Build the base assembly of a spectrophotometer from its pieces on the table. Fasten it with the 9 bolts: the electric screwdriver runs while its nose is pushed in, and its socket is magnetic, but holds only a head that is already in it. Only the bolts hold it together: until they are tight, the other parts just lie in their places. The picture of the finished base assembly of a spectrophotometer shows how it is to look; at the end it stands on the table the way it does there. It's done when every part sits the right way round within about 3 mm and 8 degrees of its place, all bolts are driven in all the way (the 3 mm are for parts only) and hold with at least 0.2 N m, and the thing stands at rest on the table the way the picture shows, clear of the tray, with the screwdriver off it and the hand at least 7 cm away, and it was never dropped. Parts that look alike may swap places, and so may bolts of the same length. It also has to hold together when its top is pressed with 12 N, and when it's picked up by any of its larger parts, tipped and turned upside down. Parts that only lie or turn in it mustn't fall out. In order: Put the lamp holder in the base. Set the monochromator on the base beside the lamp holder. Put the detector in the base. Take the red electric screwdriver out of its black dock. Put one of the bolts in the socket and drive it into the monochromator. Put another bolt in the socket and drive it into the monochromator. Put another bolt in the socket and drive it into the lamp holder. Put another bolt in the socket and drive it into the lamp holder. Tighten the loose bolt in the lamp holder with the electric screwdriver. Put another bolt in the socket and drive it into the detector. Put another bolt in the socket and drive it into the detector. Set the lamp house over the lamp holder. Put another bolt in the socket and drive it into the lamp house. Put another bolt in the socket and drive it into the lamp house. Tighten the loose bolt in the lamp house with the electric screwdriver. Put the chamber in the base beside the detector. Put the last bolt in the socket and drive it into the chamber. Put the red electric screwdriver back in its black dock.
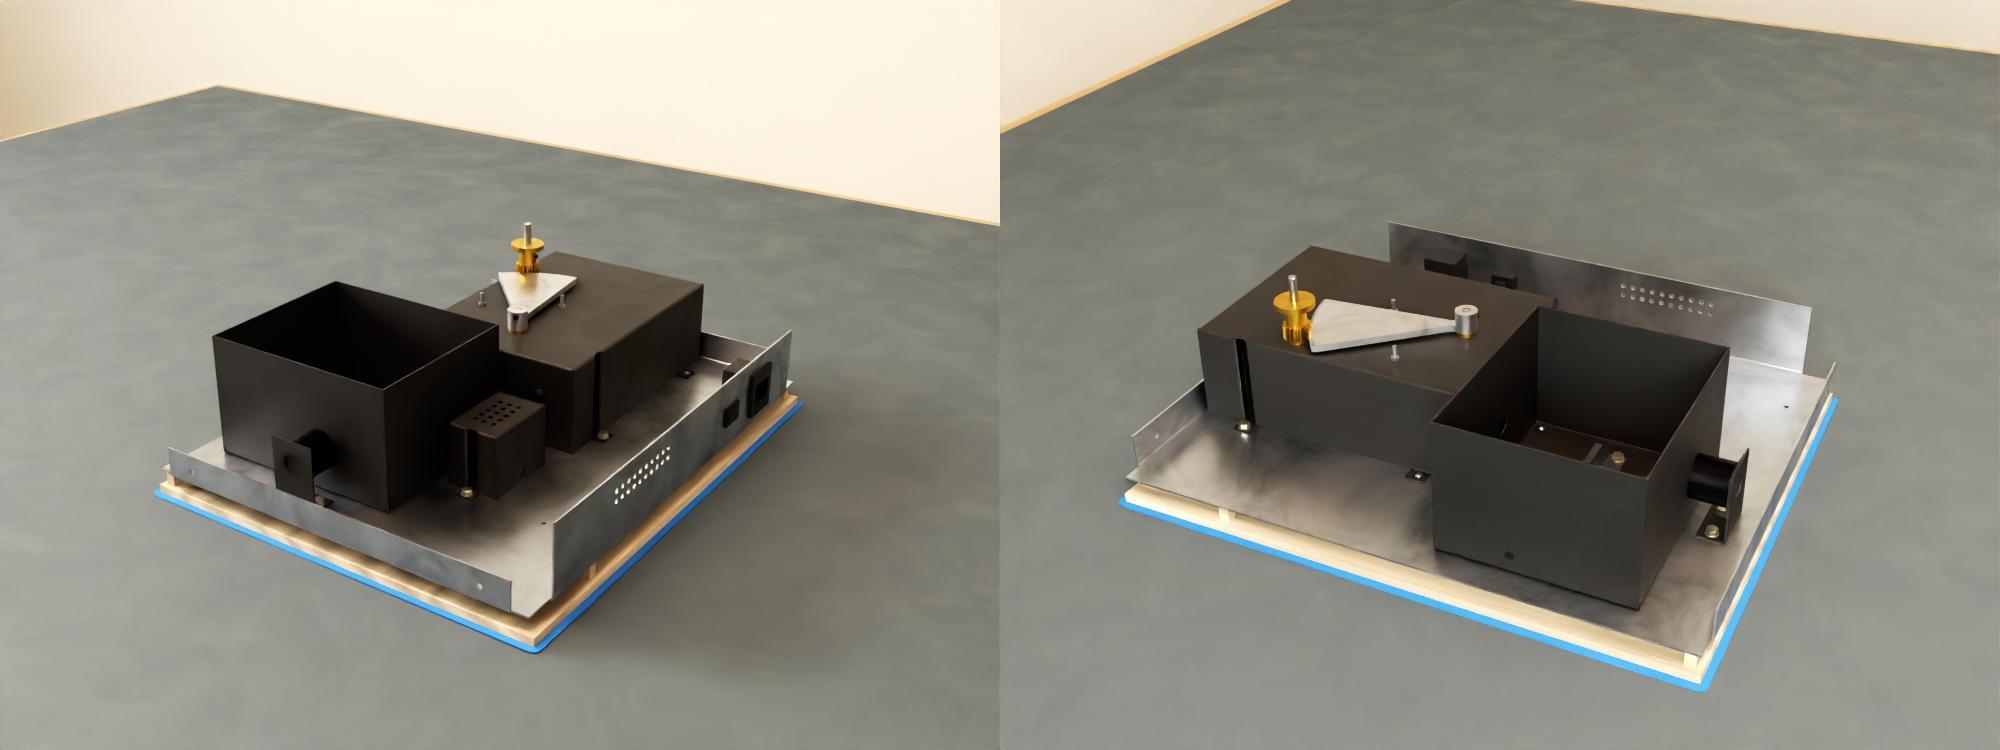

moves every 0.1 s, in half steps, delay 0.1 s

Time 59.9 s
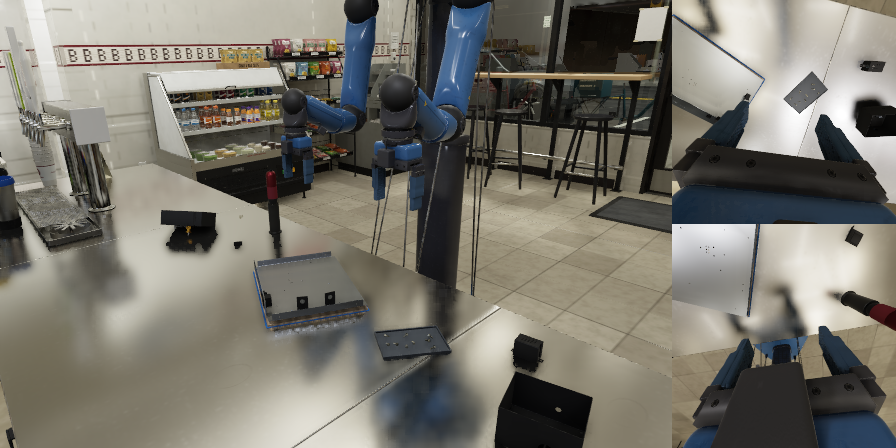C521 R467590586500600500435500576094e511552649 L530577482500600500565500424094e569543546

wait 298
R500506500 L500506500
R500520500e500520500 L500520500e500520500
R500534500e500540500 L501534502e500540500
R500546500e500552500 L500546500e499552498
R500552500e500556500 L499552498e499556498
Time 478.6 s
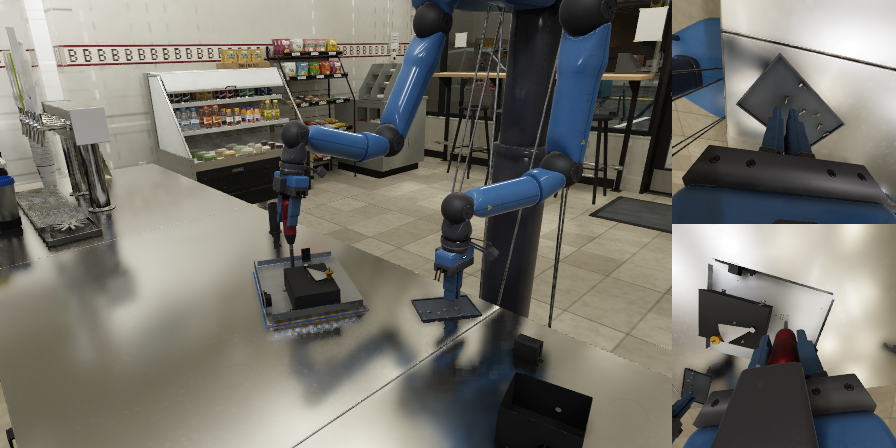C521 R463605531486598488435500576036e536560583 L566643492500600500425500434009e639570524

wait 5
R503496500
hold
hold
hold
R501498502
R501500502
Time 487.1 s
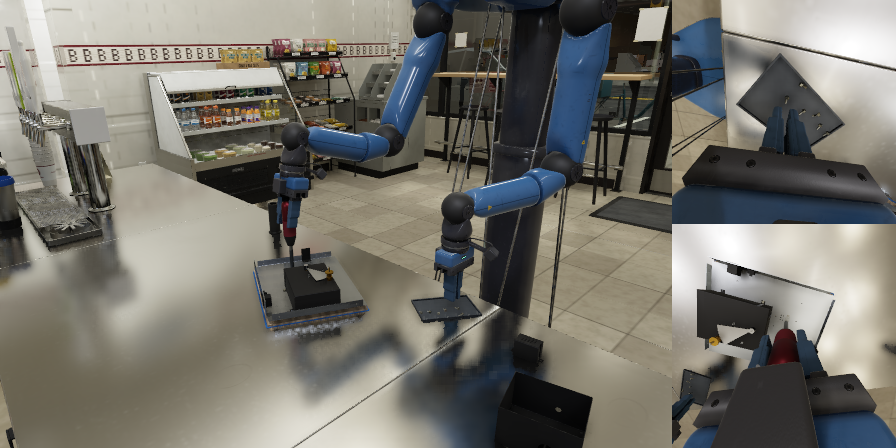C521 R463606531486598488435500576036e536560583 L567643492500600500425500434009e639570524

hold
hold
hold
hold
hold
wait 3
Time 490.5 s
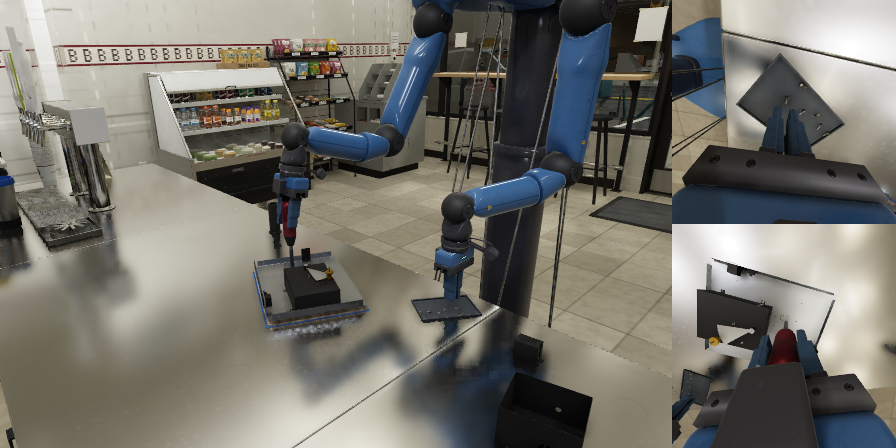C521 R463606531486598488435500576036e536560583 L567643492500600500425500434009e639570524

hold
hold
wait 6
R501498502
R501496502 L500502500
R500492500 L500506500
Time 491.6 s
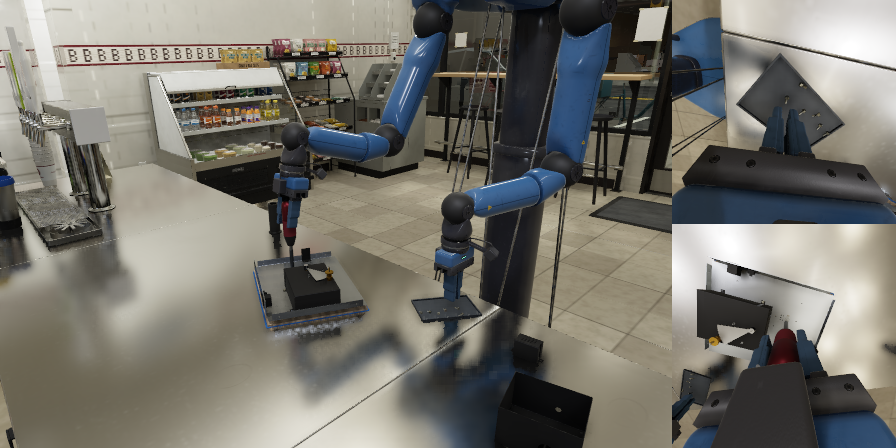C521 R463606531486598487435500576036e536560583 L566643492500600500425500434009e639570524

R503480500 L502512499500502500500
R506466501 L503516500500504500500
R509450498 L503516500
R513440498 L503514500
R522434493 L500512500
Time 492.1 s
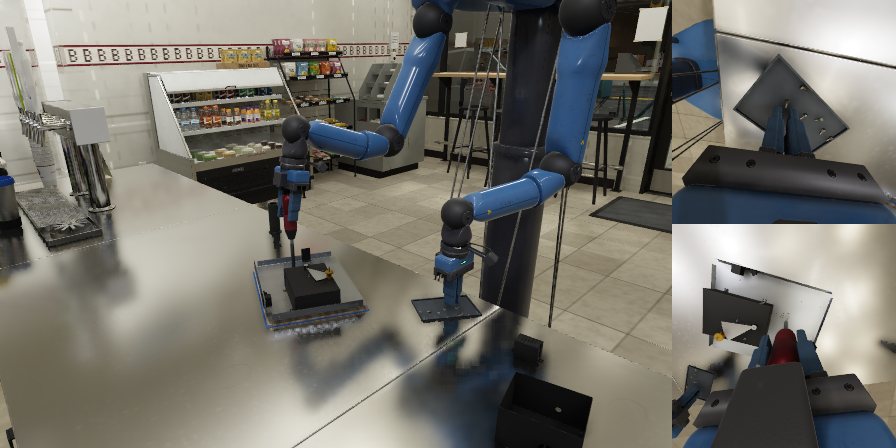C521 R464598530486598487435500576036e536560582 L567647492501600500423501436009e638570524

R530438490 L500510500
R529454489 L500506500
R524470492 L501504502
R513484498
hold
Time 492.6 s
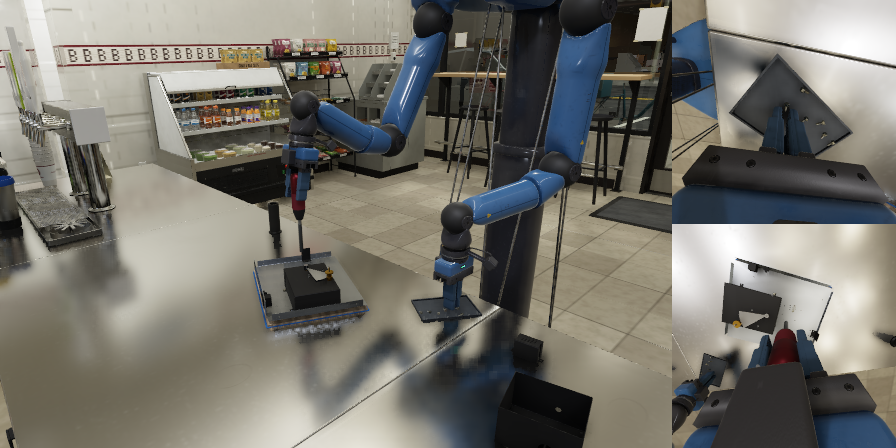C521 R471586528485598488435500576036e537560581 L567649492500600500423500436009e637570524

hold
L501502502499502498491
hold
L501502502500500500500
hold
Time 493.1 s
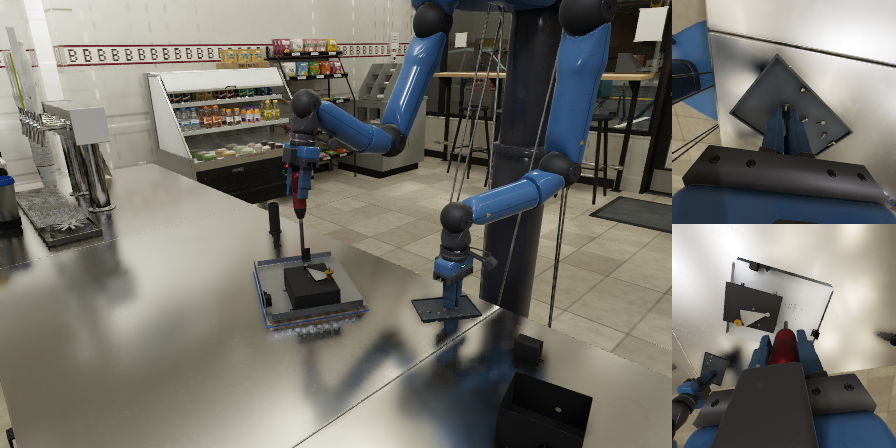C521 R471586528486598488435500576036e537560581 L566649492501600499423500436009e637570524

hold
hold
hold
hold
hold
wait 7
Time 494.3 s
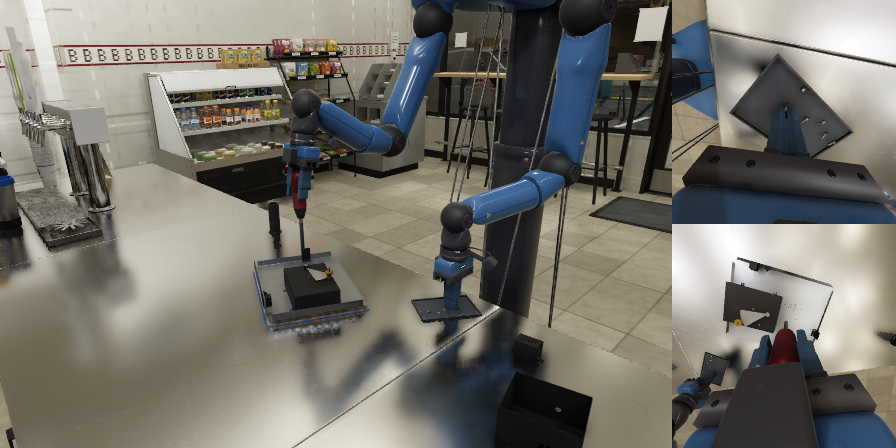C521 R471586528486598488435500576036e537560581 L567649492501600500423500436002e637570524

hold
hold
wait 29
R508498494499496498500 L502498499
R522500486496488495500 L502490499
R538500477494476492500 L502478499497502500500
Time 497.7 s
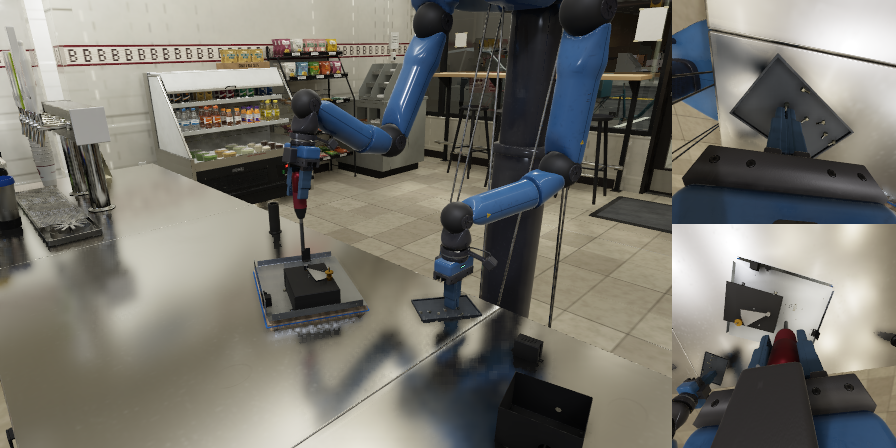C521 R472586527487598486433502575036e538560581 L567649492501600500423500436002e638570524

R553500468490466487500 L500470497494508499500
R563500463486462485500 L501474494486518498500
R567500463486460485500 L501482492473534497500
R566500461486460485500 L502488489465546496500
R566502461484460485500 L499490486461550494500
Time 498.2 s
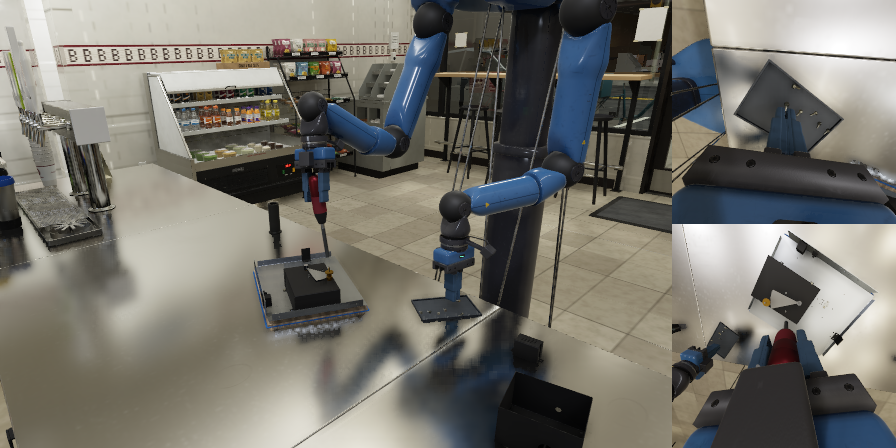C521 R488587518506597475414517547036e540561580 L567642490501599484412493453002e642570525

R566502461482462486500 L499490486461552494500
R567502460482462486500 L499490486462552493500
R570502460482462486500 L500490487463552490500
R569500462481464484500 L499488488463552490500
R567500463478464484500 L497488490464552489500
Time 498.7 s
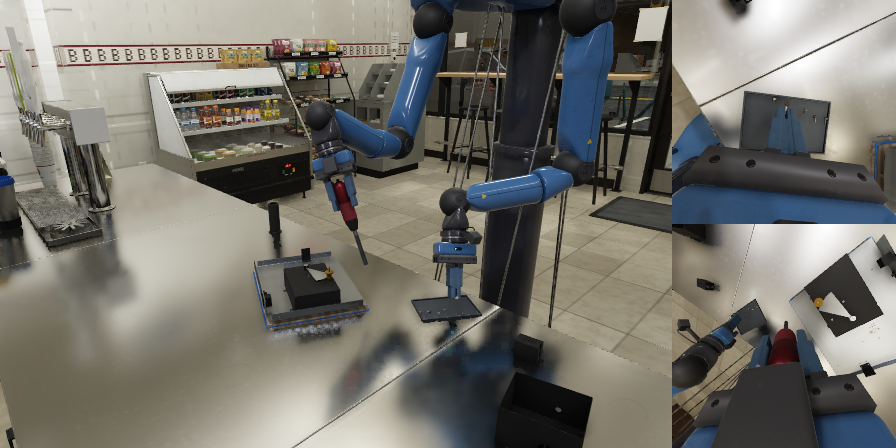C521 R506588507530589466407534509036e543562579 L566640486492587451400493504002e650570526

R566498461478464484500 L496488491465552486500
R566498461479466486500 L496490491465554486500
R565498464476468485500 L496488491465554486500
R563500468478472487500 L498488494464552485500
R556504471480476487500 L496488495464550485500
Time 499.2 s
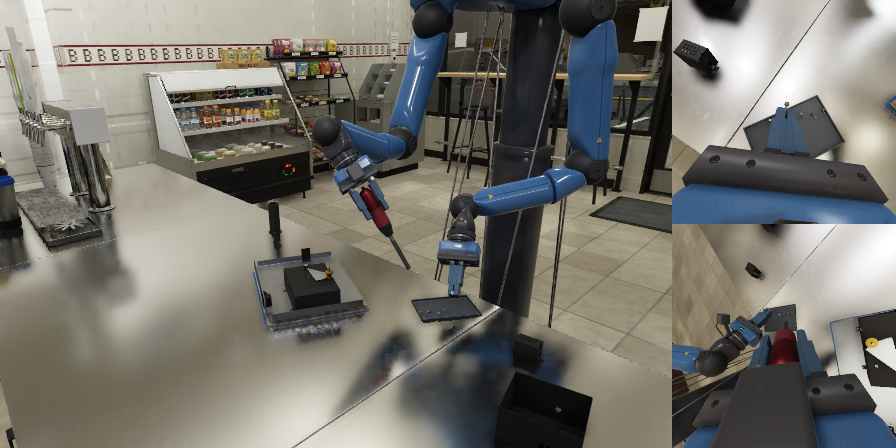C521 R523589497552577462414545474036e544561577 L565637484474571435413513548002e656569525

R545510477486484491500 L495490496465550483500
R529516486494492495500 L495490496465552483500
R520518493 L495490496469546485500
R512514496 L497492500476534488500
R507508500 L498496501484522492500
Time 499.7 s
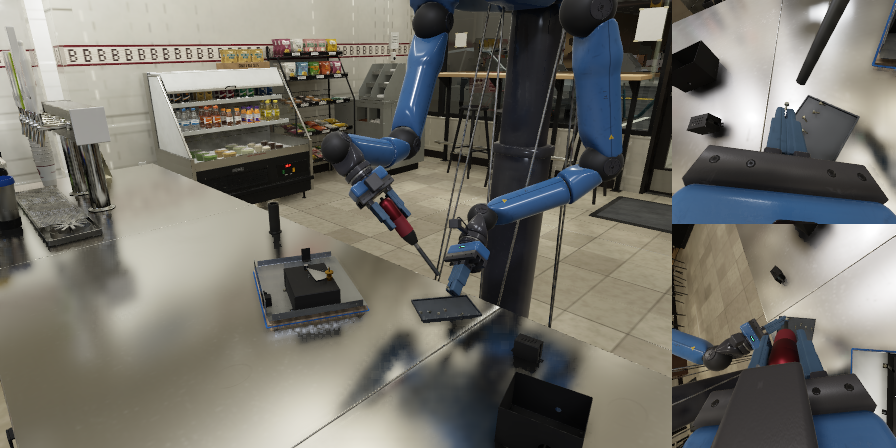C521 R534593491562569462422547459036e547562576 L563633482450553432451547573002e665567526

L500498500
hold
R500498500
hold
hold
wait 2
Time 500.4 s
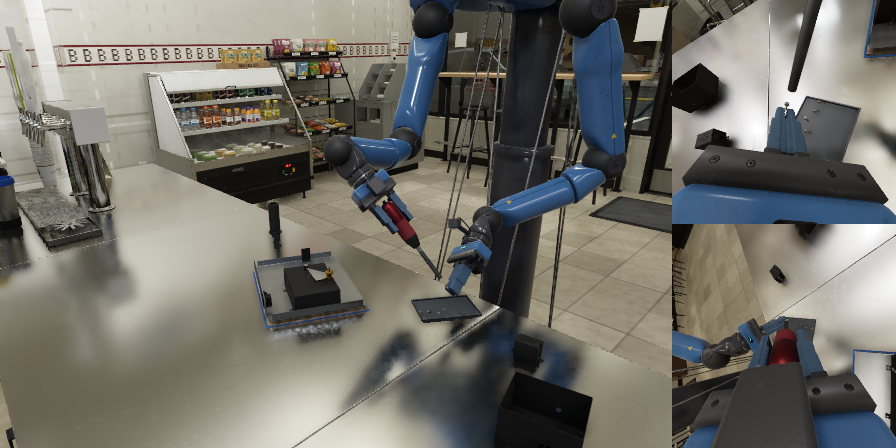C521 R535594491561569462422547459036e547562576 L563633482447552433457552574002e666566526

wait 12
R501500502
R503502498
R506506495
R511510494
R511512494
R509508496 L501498502
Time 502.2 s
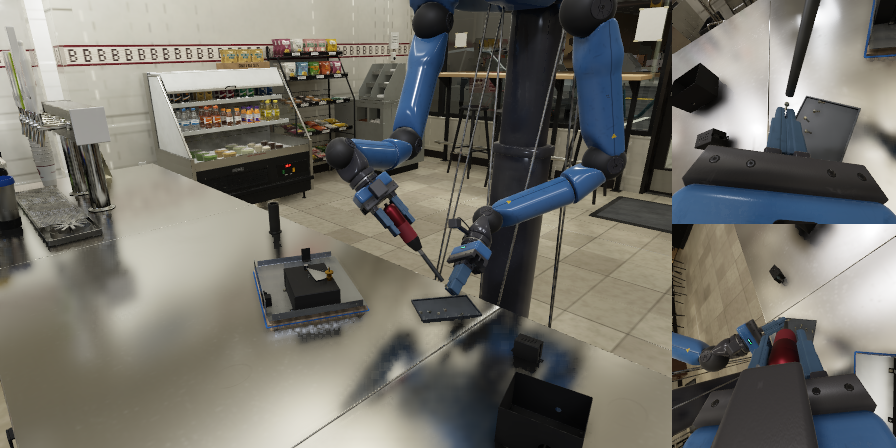C521 R537596490562569463422547459036e548562576 L563633482447552433457552574002e666566526

R506506498
R504504499
hold
hold
hold
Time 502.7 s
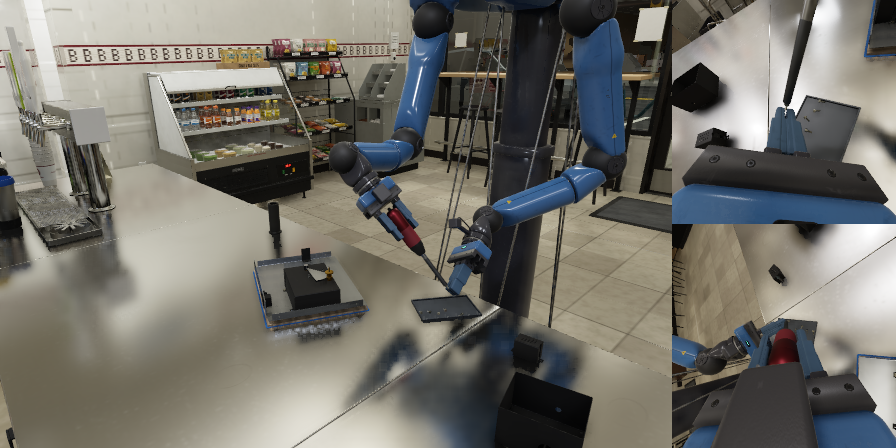C521 R538598489561569462422547459036e548562576 L563633483447552433456552574002e666566526

hold
hold
hold
R503500500
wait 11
R501496502
R498494504
R500496503
R503500500
hold
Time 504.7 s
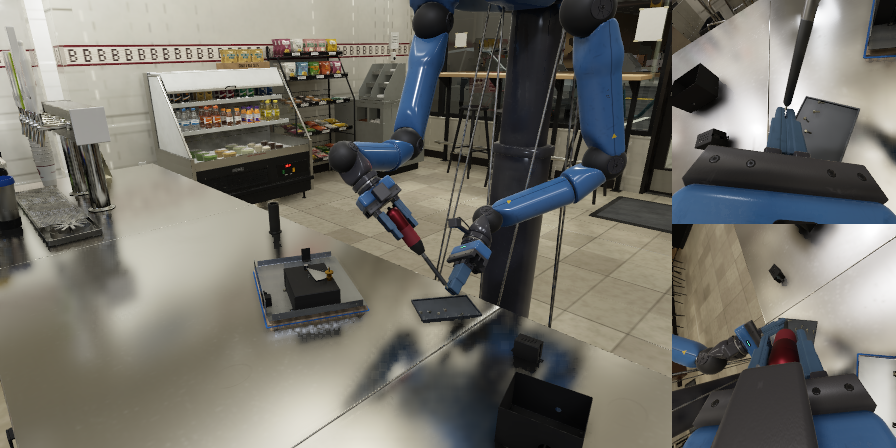C521 R538597490561569462422547459036e548562576 L563633483447551433456552574002e666566526

R504500499
R503498500
R501496502499500498500
R500498503
R500498503
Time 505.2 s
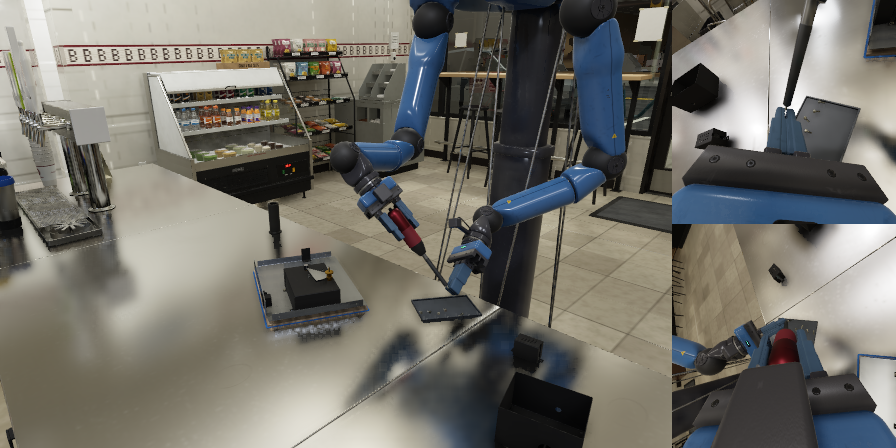C521 R538598490561570462422547459036e549562577 L563633483447551433456552574002e666566526

R498498501 L500500500
hold
R499498498
hold
R502496499
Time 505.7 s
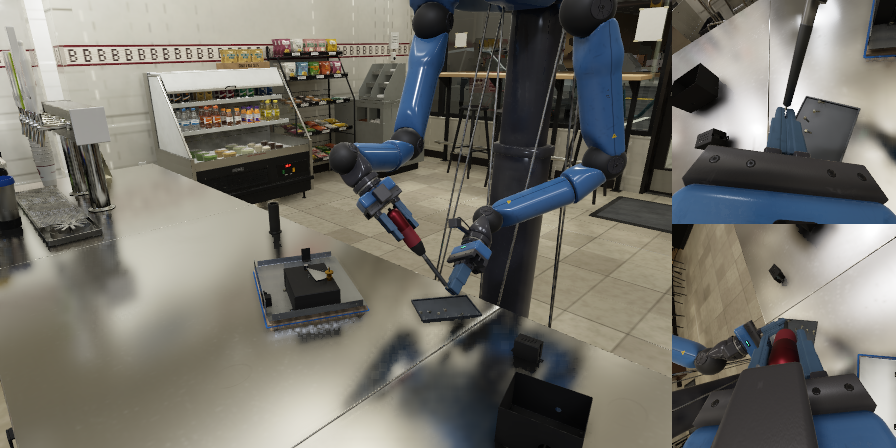C521 R538598490562569462422547459036e548562576 L563633483447551433457552574002e666566526

hold
R503496500
R501496502
R501498502
R501500502499502498500
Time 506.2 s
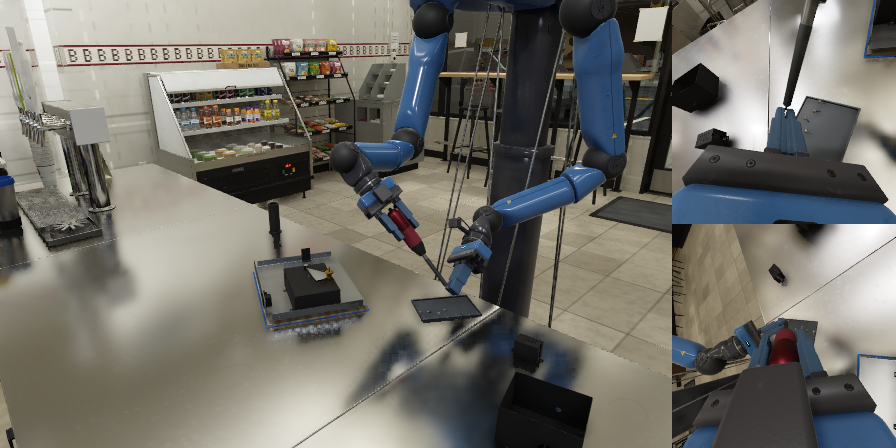C521 R538598489561570462422547459036e549562576 L563633482447551433456552574002e666566526

R500500500509516496500
R499500498523532491500
R499502498530540487500
R499502498530542487500
R498500501530542487500
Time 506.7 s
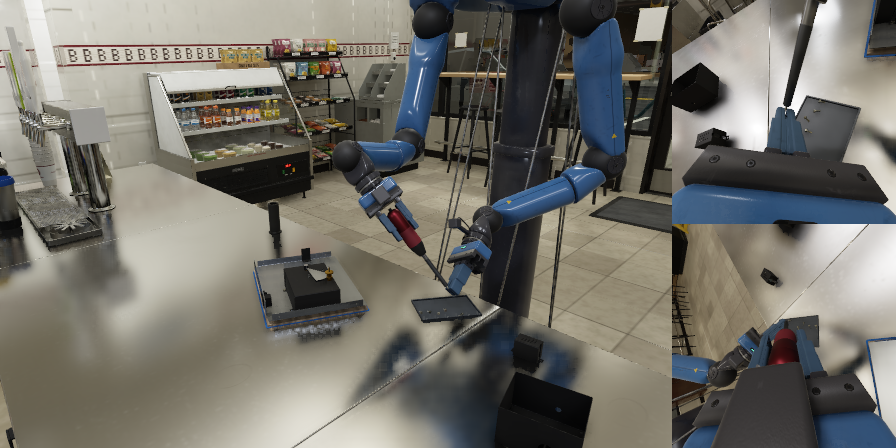C521 R538599489557572461419556483036e550563578 L563633482447552433456552574001e666566526

R498500501530544487500
R498500501530542487500
R498500501530542487500
R498502501530542487500
R498502501530542487500
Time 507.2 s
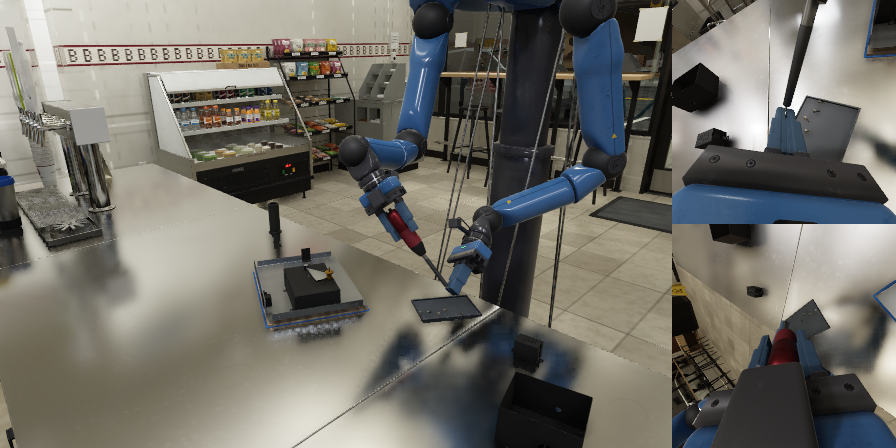C521 R537599490549579462431561538036e552564578 L563633482447552433456552574002e666566526

R500500503530542487500
R500500503529540489500
R501498502511516494500
R502498499488484501500
R503498498479472506500
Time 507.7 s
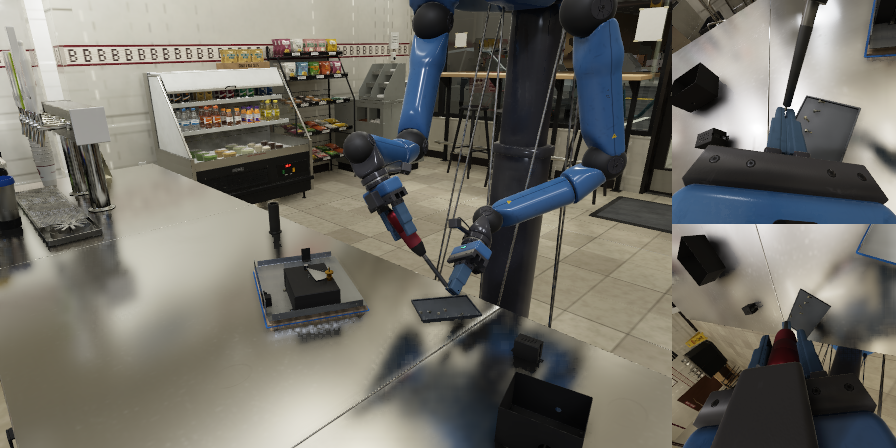C521 R537600490545582465448555565036e552563577 L563633482447552433456552574002e666566526

R504496499481476504500
R503496500491490502500
R501498502503506498500
R500498500505508496500
hold
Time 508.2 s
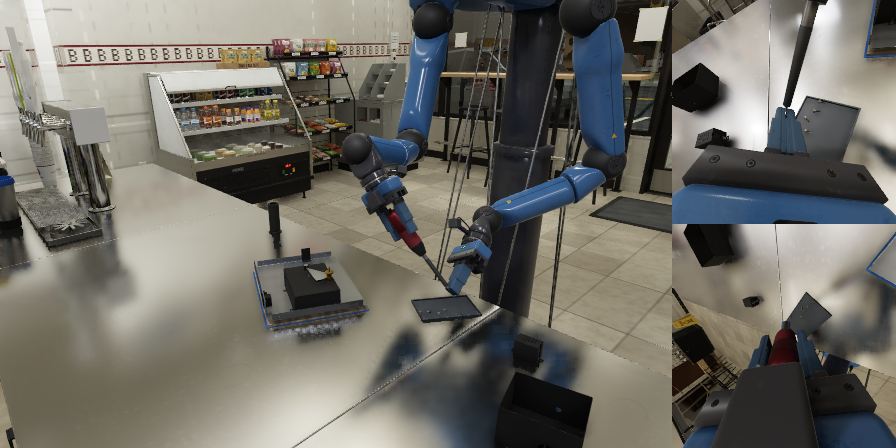C521 R537599490546581464441558555036e552564578 L563633483447552433456552574001e666566526

hold
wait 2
L500500500500500500515
hold
hold
R501498502
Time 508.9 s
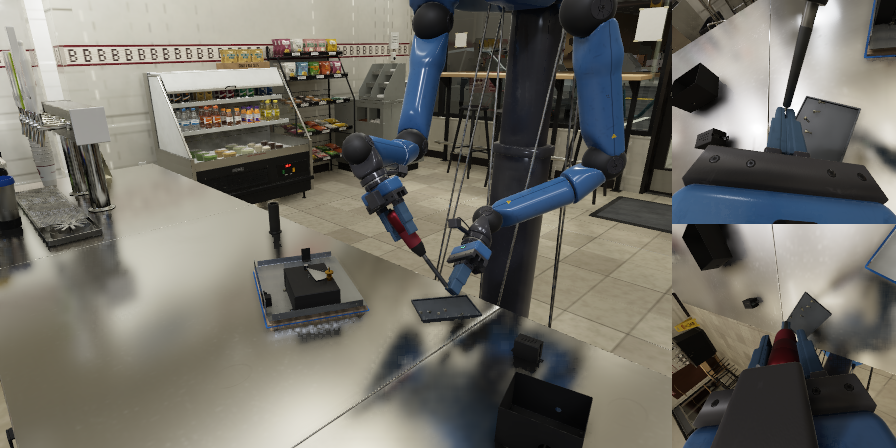C521 R537599490546581464441559556036e552564578 L563633482447552433456552574015e666566526

hold
hold
hold
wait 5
R498496501
R498494501
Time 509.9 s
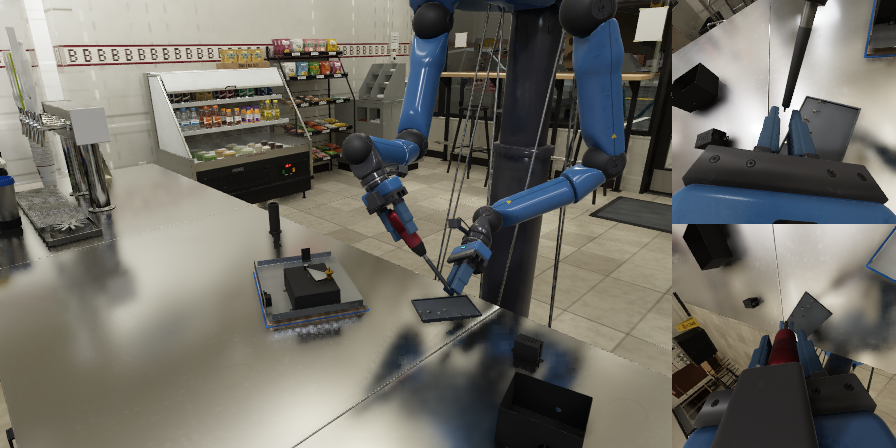C521 R537600490546581464441559556036e552564578 L563633482447552433456552574016e666566526

R497492502
R492488503
R490484503
R489484506
R489484506
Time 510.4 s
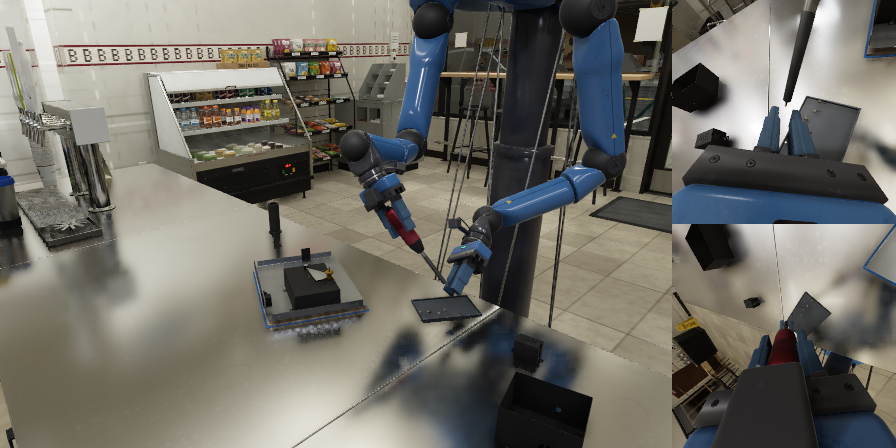C521 R535597490546581463441559556036e551563578 L563633482447552433456552574016e666566526

R492486503
R496490501
hold
hold
hold
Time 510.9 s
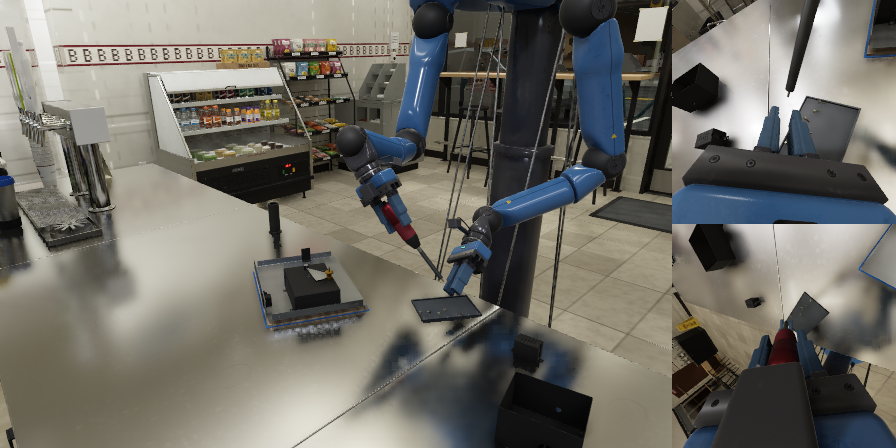C521 R533595491546581464441559556036e550563577 L563633482447552433456552574016e666566526

hold
hold
hold
hold
hold
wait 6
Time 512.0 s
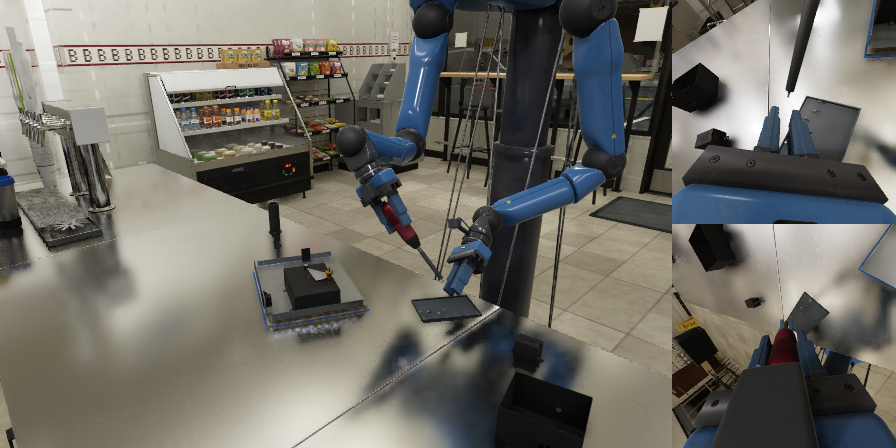C521 R533595491546581464441559556036e550563577 L563633482447552433456552574016e666566526

hold
hold
hold
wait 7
R498494501
R494488505
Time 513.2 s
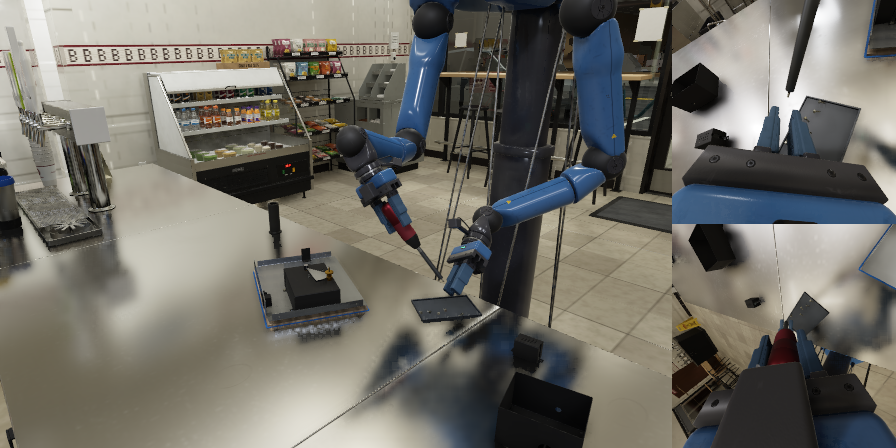C521 R533595491546581464441559556036e550563577 L563633482447552433456552574016e666566526

R482476509501502502500 L501500502501498502493
R466464515504504505500 L500500500504494502500
R449456523503508508500 L498500501511484504500
R434458532505512514500 L500502503520472507500
R419466538508514517500 L501504504526462508500
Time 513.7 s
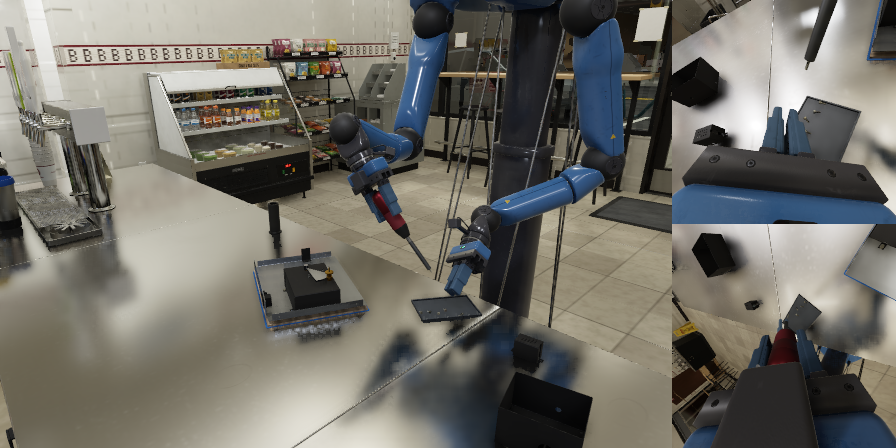C521 R526588494542583464441555559036e548562577 L563633482450553432451548573008e665567526

R409478542510516520500 L499504506532454509500
R405490546511518522500 L498506507534450509500
R401496548513518520500 L499508508536450508500
R400498550514518522500 L499506508537450510500
R401502551514516522500 L499506508539450509500
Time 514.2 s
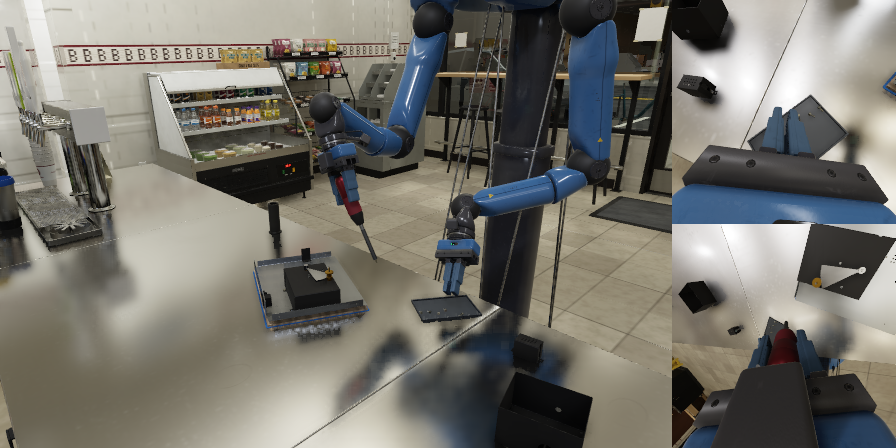C521 R498583507517593468443536574036e540560577 L563635484476573436417519552008e653569525

R401508551516516521500 L498506511539450506500
R399512552516518521500 L498506514539452506500
R402516553516516521500 L495506514541454505500
R408522551517514520500 L495506514544456505500
R417530546516514518500 L496506515545456504500
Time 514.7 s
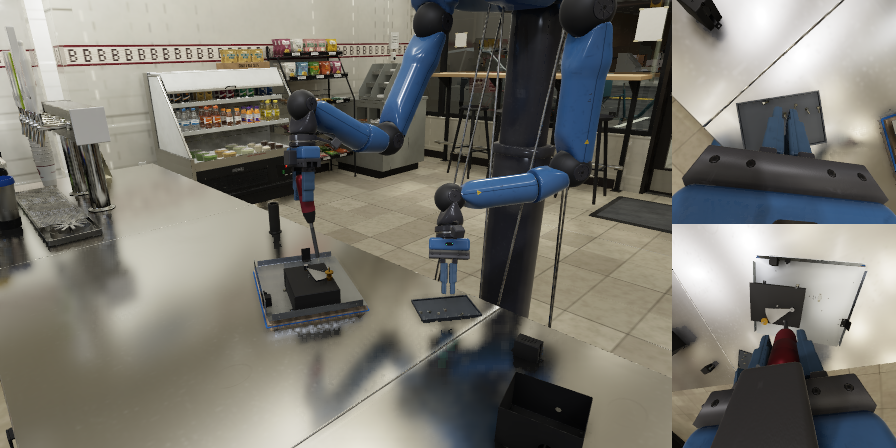C521 R471587522494598482450513586036e533557578 L562637488496592462401500512008e642570525

R434544539512512513500 L495506516544460502500
R456550528509508508500 L494508515540466500500
R476548515505504506500 L496514511530474500500
R492540506502502503500 L498518507521484502500
R500526503 L499516506511492502500
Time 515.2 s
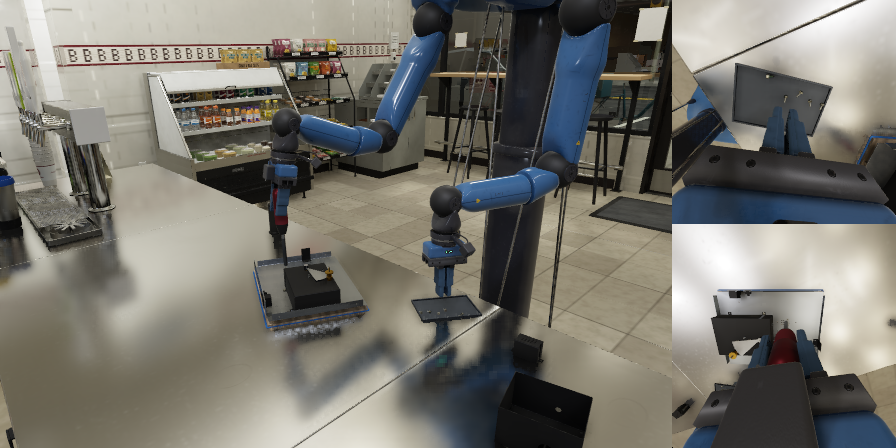C521 R457598529484598491457501590036e531557579 L561640491501600494402500481008e635570523

R504510502 L500512503
R503502500 L500506500500500500500
hold
R502498499501500502500
hold
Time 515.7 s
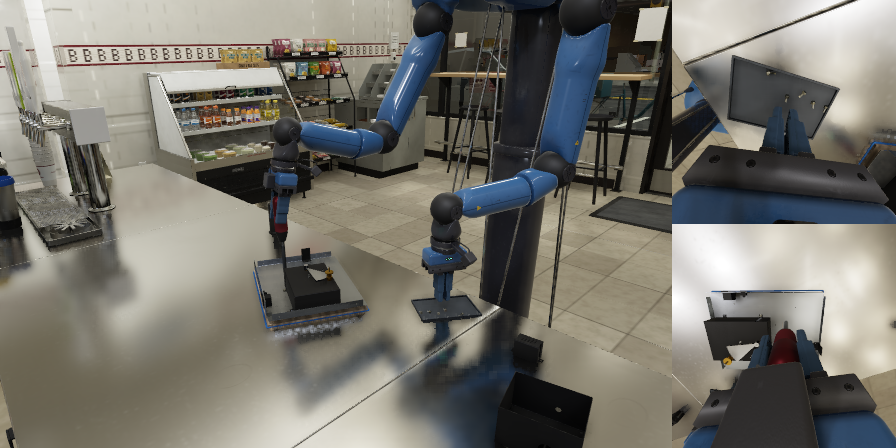C521 R457602530484598492457500590036e532557580 L560643492501600500403501477008e633570522

hold
R501496502
L501498502
hold
hold
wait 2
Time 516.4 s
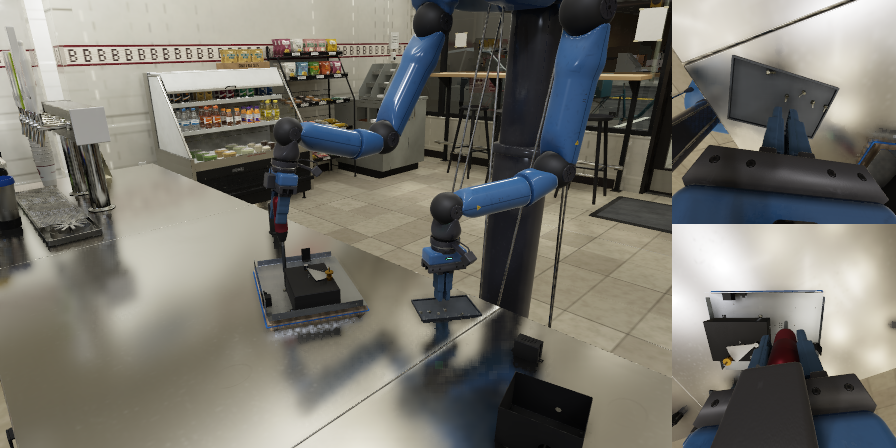C521 R457602530483598492457500590036e532557580 L560643492501600500403501478008e633570522

hold
hold
hold
hold
hold
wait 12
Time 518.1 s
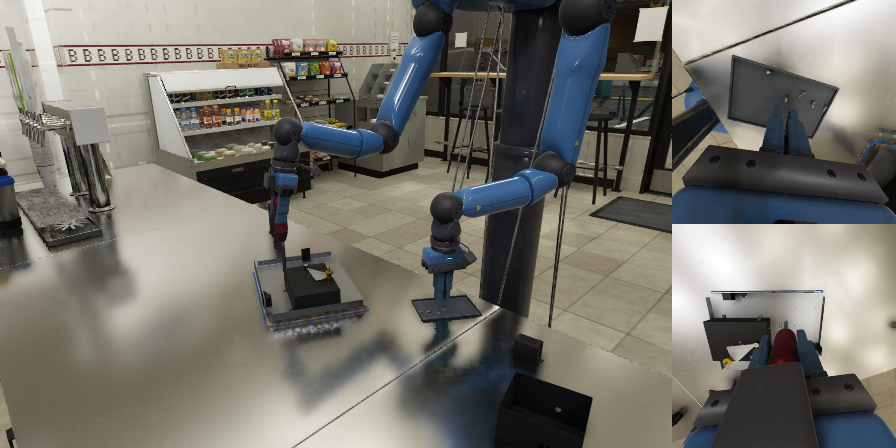C521 R457602530483598492457500590036e532557580 L560643492501600500403501478008e633570522

hold
hold
hold
hold
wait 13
R504498502
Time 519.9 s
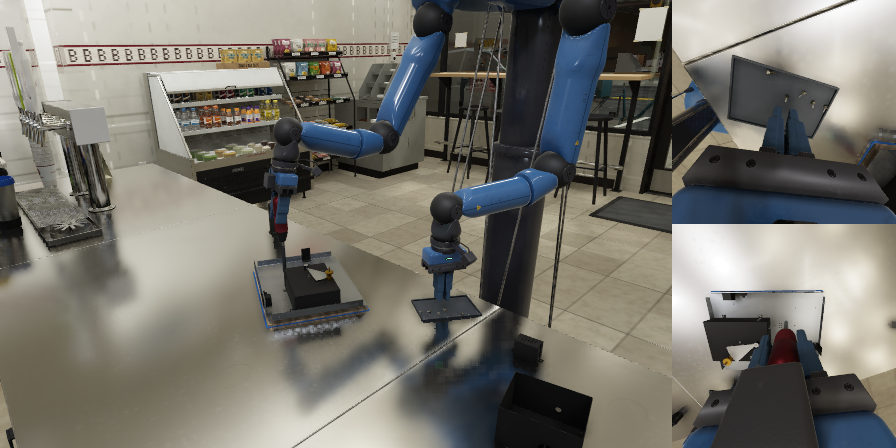C521 R457602530483598492457500590036e532557580 L560643492501600500403501478008e633570522

R506498501
R506498501
R506500501
hold
R500500500
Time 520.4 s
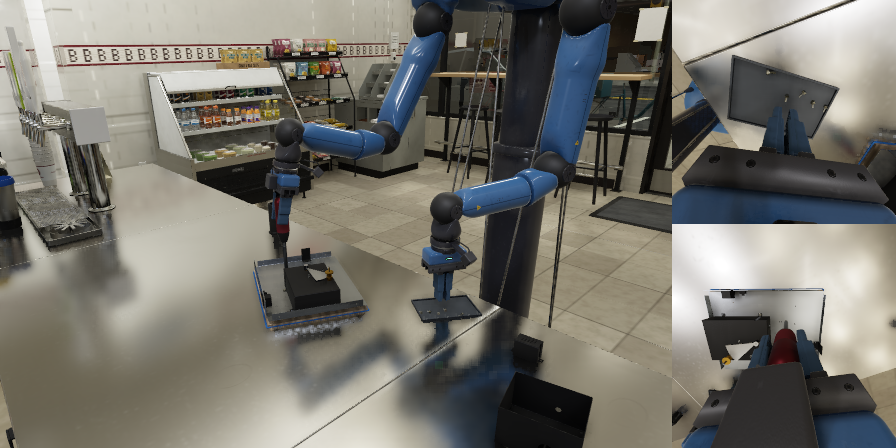C521 R458603530483598492457500590036e533558580 L560643492501600500403500478008e633570522

R500500500
R501502502
R503504500
R503504500
hold
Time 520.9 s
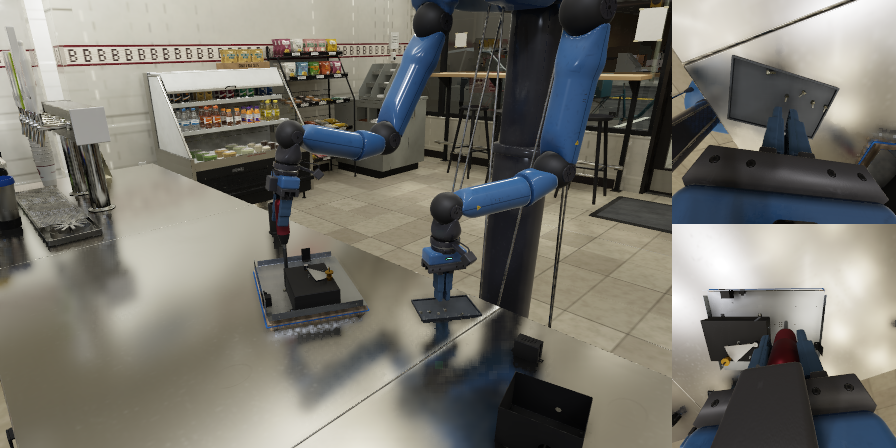C521 R458605530483598492457500590036e533558580 L560643492501600500403501478008e633570522

hold
hold
hold
hold
hold
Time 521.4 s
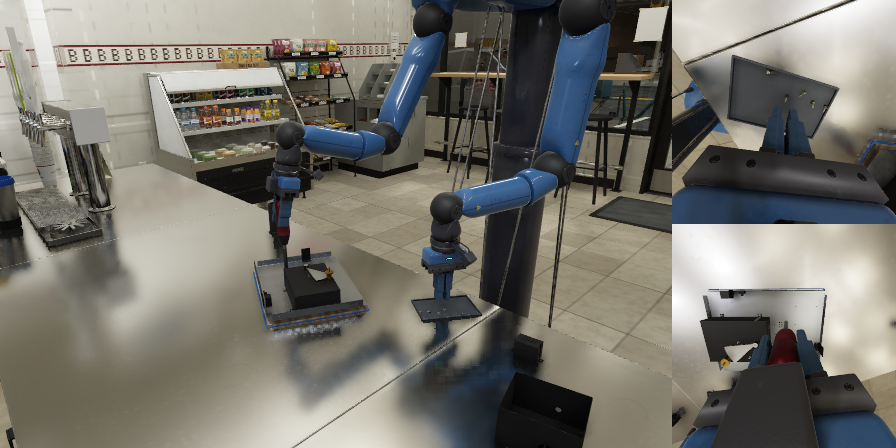C521 R458605530483598492457500590036e533558580 L560643492501600500403501478008e633570522

hold
hold
R501496502
hold
hold
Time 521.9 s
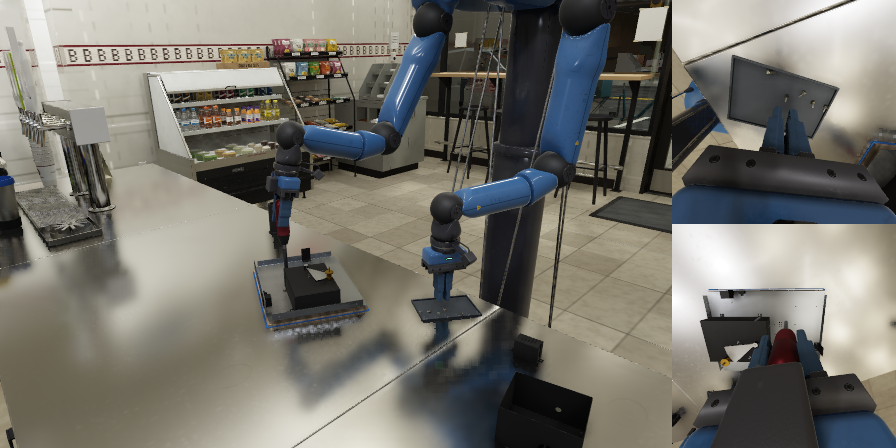C521 R458605530483598492457500590036e533558580 L560643492501600500403501478008e633570522

R501498502
R500500500
R500502500
hold
hold
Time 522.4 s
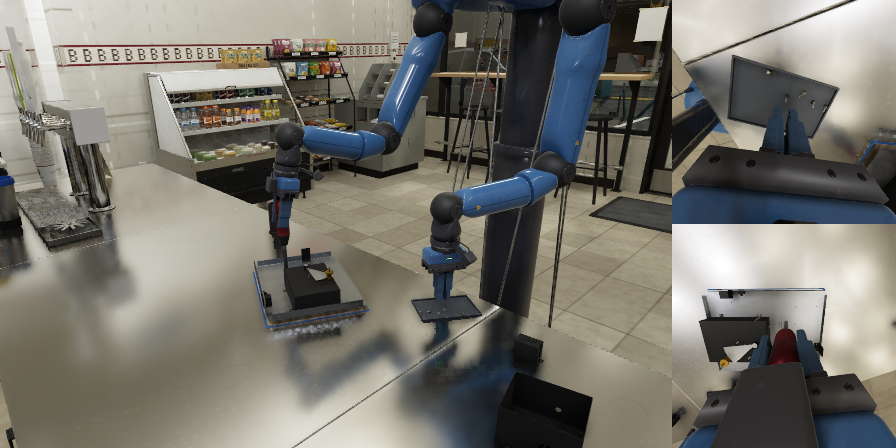C521 R458605530483598492457500590036e533558580 L560643492501600500403500478008e633570522

hold
hold
hold
hold
hold
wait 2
